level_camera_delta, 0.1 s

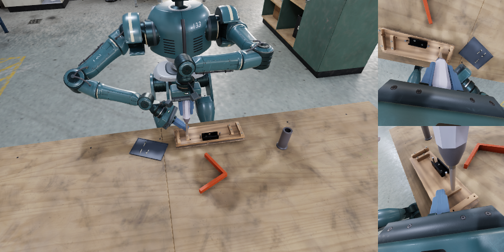R -31 766 765, 79 58 -20, -24 0 -97, 0. L -24 639 731, 0 100 0, -99 0 -16, 29. Base. Camera 819, -1 70 71, 100 2 0

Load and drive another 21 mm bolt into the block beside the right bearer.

R500502500500500501500 L500504500500500500471 B500500500
